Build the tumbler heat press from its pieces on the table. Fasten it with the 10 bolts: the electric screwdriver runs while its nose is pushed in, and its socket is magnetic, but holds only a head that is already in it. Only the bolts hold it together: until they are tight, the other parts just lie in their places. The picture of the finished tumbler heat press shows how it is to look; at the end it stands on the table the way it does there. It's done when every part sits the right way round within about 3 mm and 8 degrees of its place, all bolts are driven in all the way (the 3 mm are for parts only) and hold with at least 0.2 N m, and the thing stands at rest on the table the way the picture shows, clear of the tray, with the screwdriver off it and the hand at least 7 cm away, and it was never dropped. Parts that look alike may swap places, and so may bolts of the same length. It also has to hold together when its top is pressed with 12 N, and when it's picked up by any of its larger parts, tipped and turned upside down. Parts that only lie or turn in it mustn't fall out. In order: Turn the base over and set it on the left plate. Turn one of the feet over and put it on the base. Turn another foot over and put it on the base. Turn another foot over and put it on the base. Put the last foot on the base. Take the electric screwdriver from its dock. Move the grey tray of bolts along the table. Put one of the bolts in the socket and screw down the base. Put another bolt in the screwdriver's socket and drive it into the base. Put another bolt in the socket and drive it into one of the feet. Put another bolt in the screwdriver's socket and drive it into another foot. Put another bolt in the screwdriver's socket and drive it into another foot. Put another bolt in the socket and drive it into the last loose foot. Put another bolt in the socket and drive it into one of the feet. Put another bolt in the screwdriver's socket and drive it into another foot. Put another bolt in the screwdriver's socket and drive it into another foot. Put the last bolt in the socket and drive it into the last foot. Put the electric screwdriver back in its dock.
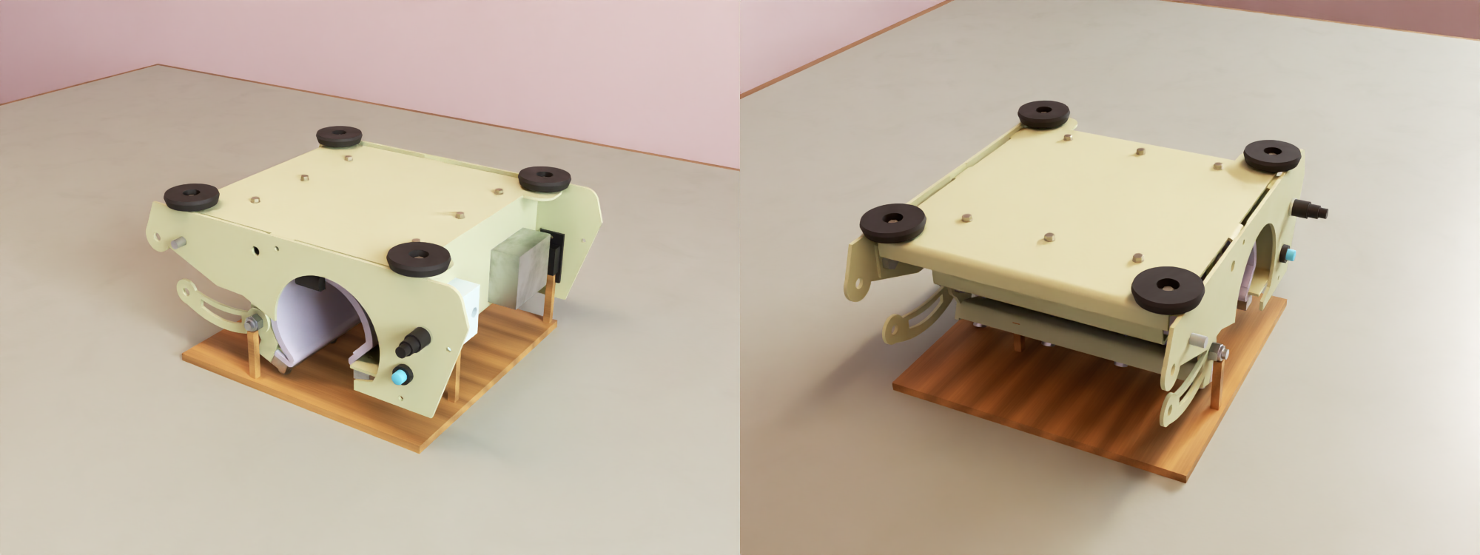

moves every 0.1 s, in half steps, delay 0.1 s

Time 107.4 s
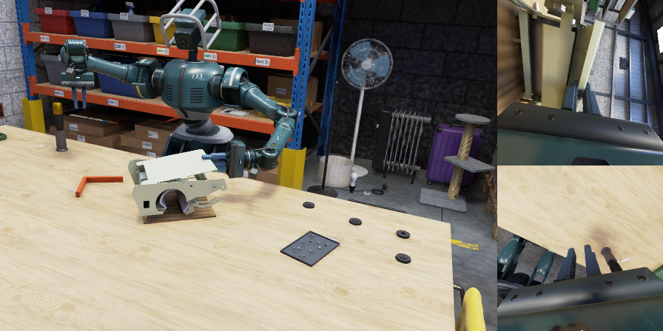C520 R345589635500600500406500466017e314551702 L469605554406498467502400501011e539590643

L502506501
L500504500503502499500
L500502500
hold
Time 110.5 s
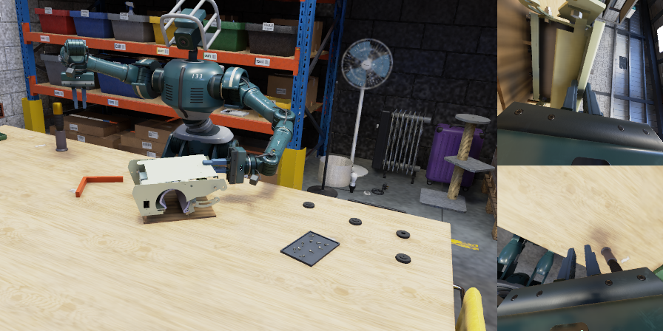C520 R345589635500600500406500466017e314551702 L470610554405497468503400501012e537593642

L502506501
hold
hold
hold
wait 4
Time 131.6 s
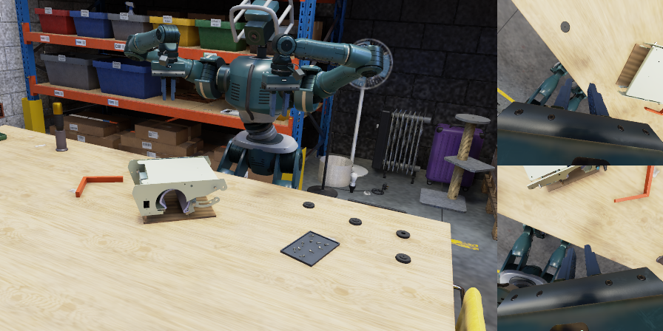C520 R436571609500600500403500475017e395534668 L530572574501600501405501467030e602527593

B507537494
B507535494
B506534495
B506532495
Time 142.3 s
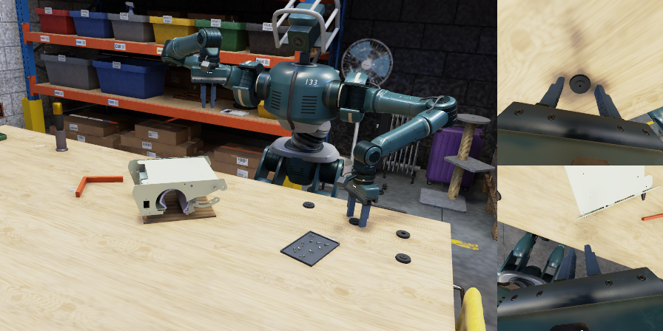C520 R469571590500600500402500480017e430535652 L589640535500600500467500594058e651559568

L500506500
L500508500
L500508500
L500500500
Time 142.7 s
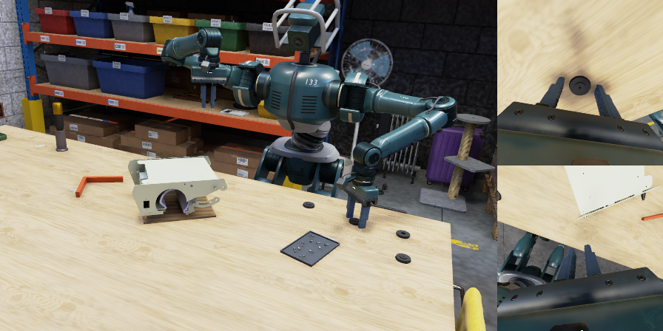C520 R469571590500600500402500480017e430535652 L589641535500600500467500594058e651559568

hold
hold
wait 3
L500500500500500500460
L500500500500500500460
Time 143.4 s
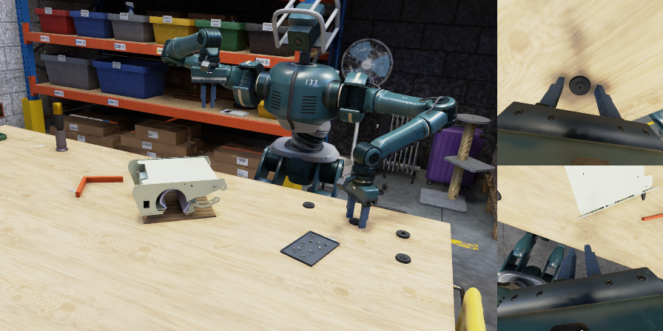C520 R469571590500600500402500480017e430535652 L589641535500600500467500594057e651559568

L500500500500500500460
L500500500500500500460
L500500500500500500490
L500500500500500500490
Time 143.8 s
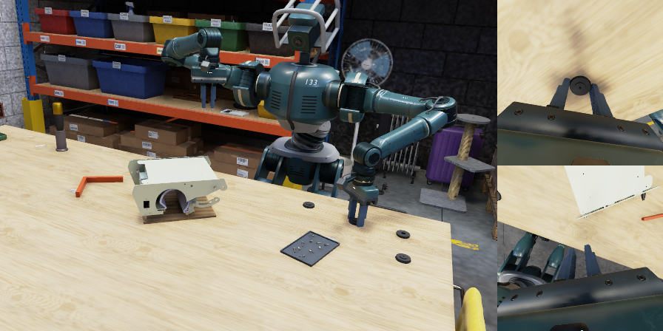C520 R469571590500600500402500480017e430535652 L589641535500600500467500594038e651559568

L500498500500500500490
L500490500
L498480499
L498470499
L500464500
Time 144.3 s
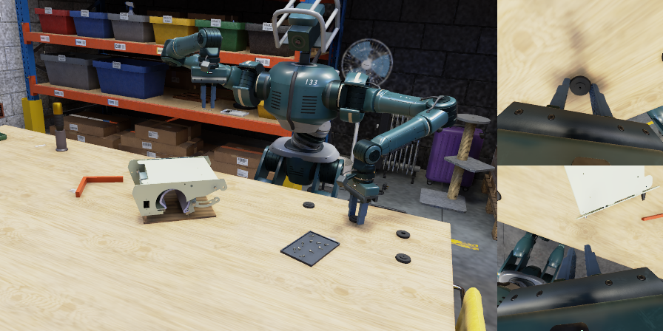C520 R469571590500600500402500480017e430535652 L589638535500600500467500594038e651559568

L500462500
L500468500
L500482500
hold
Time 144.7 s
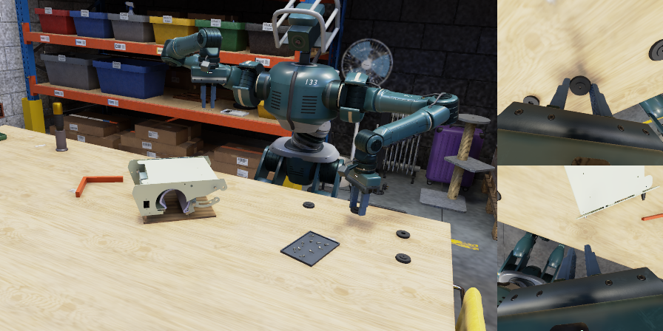C520 R469571590500600500402500480017e430535652 L589631535500600500467500594038e653557569

hold
hold
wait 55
R500500500500500500540
R507502495500500496500 L493496501500500504500
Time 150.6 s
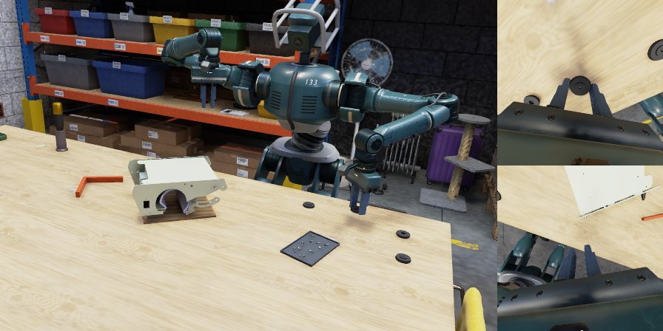C520 R469571590500600500402500480023e430535652 L589631535500600500467500594038e653557569

R518504487500502487500 L482490504500502513500
R535510473499506472500 L462478507501506528500
R555518457498508458500 L441462509499510543500
R572524443500510445500 L421448512499512556500
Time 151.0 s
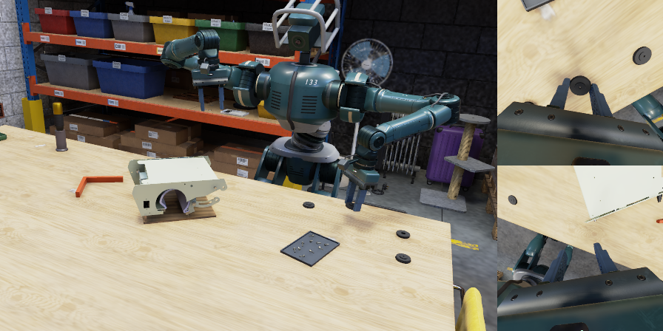C520 R476573585519598499403519483057e430538648 L581626536481598500471494596038e656558572

R583524431501510435500 L408438514499512565500
R588522425502512430500 L405432512498514570500
R589520423504512429500e510562453 L405428512496514571500
R588518427504510429500 L406426513493512571500e509510509
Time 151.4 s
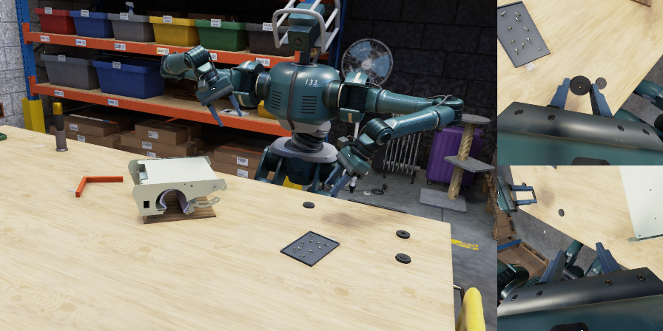C520 R494578570562578498422562492057e431550638 L562612538438578503486485598038e660560575

R588518427505508428500 L406424513492510573500
R587518429507508429500 L409424512492508573500
R588518427507508429500 L411422513490506572500
R581514430508506431500 L418424512491504568500
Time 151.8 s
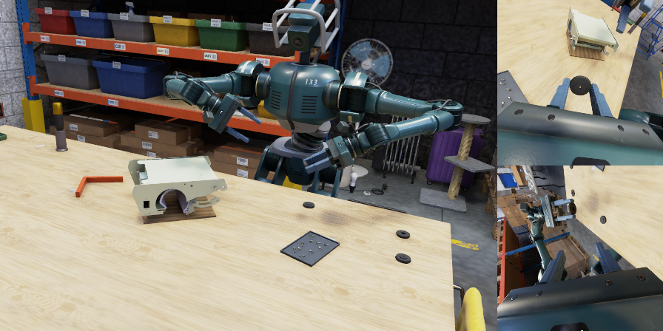C520 R513582555593538497462593499057e438568627 L543596541407538504499488599038e659565575

R571510436507504438500 L427432513491504563500
R552506451505504453500 L446448507491502550500
R536506467504502468500 L466464504495500534500
R518502483501500482500 L482478504498500520500
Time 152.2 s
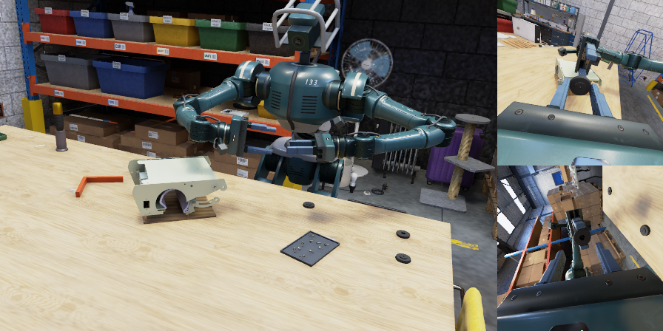C520 R524584544600503496497600504057e449583619 L531585543400503504504494600038e654578572

R508502493500500491500
hold
hold
hold
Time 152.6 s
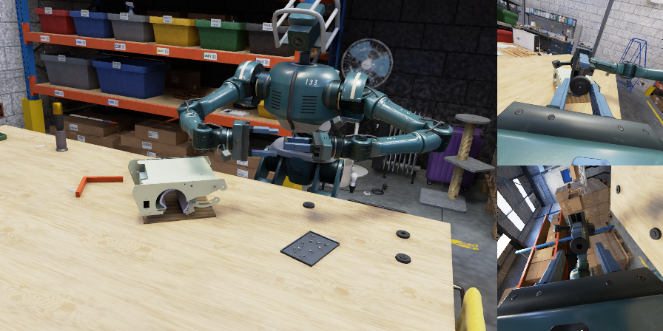C520 R525584543600499496501600504057e451585618 L530584543400499504504495600038e653580572

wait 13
R503500499
R509500500
R517500498
R523500499
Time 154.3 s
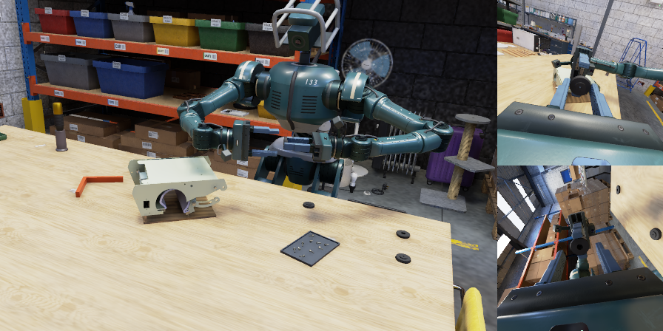C520 R526584543600499496501600504057e451585618 L530584543400499504504495600038e653580572

R523500499
R519500499
R512500500
R506500501
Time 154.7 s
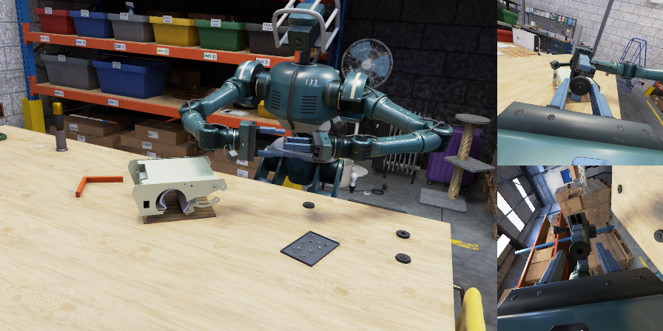C520 R530584543600499497501600504057e453585616 L530584543400499504504495600038e653580572

R504500502
hold
hold
R498500499500500500460
R498500499500500500460
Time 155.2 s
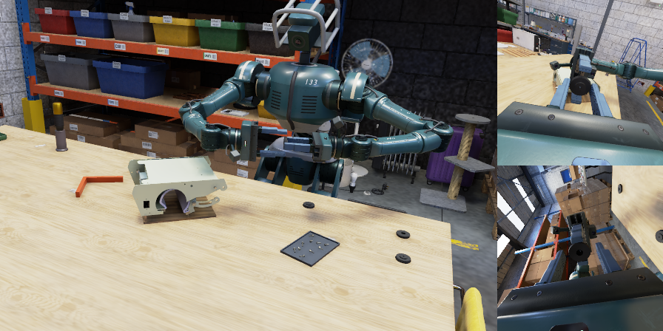C520 R531584543600499496501600504057e453585616 L530584543400499504504495600038e653580572

R500500500500500500460
R502500501500500500460
R502500501500500500461
hold
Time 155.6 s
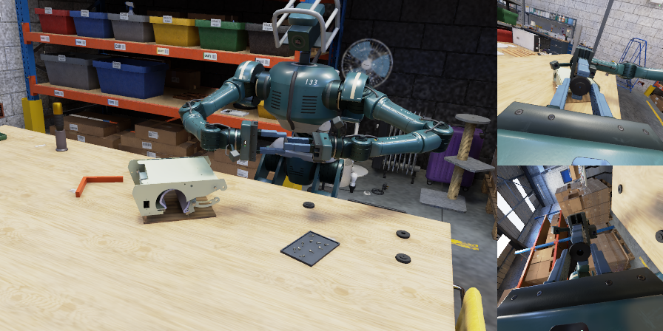C520 R531584543600499496501600504038e453585616 L530584543400499504504495600038e653580572

hold
hold
hold
R500502500
hold
hold
L498498499
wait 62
L500498500500498500520
hold
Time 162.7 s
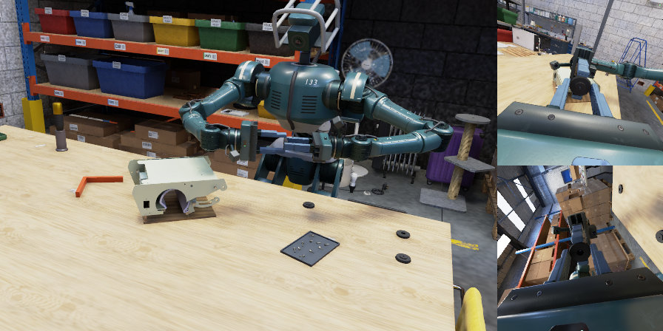C520 R531584543600499496501600504037e453585616 L530584543400500504504495600038e653579572

L500500500500500500500
hold
hold
hold
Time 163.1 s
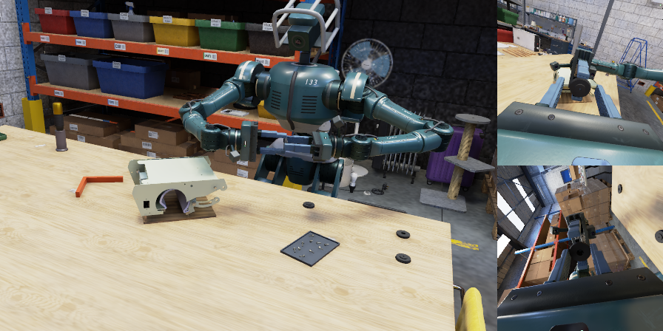C520 R531584543600499496501600504037e453585616 L530584543400500504504495600058e653579572

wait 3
L499502502
R497498501 L502502501
R491498500 L512500500
R478500506499500506500 L525500495
R462502516499500515500 L542504493502500496500
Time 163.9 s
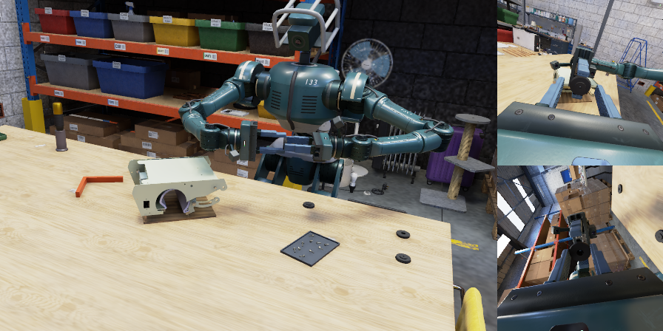C520 R530584543600500496500600504037e452585617 L531584543400500504504495600058e655579573

R447502530497500530500 L554512484506500489500
R433504548496498545500 L564524471512498477500
R424506561495498559500e433412552 L569538458519498465500
R416506570495496568500 L575550445525496454500
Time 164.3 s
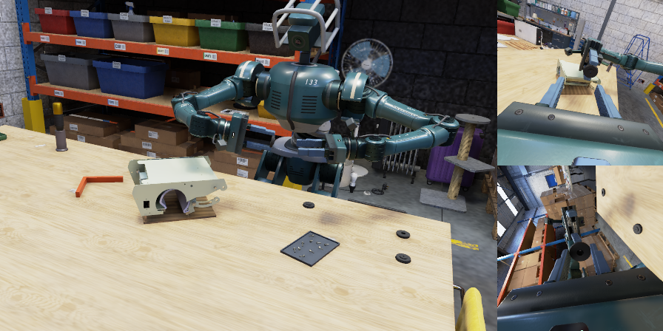C520 R518584551597525496475597502037e439572626 L543588538401511503502488599058e661572578

R414502574496494571500 L577558437529492447500
R414502574498494572500 L579558434530488446500
R412500575497494573500 L580558432528484445500
R410500574498492572500 L580558432526482444500
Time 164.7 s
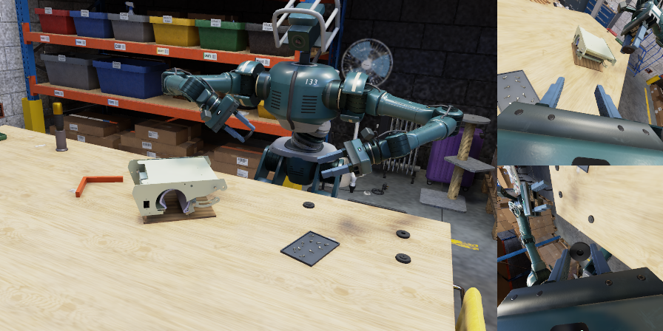C520 R500585566572569497431572497037e431554638 L560599525411546503488470594058e661567577

R408498573499490572500 L580556432524478443500e474478472
R406496572501490573500 L580556432523476444500
R410492569501492569500 L582556433521474445500
R420494559502492558500 L584556434517472443500
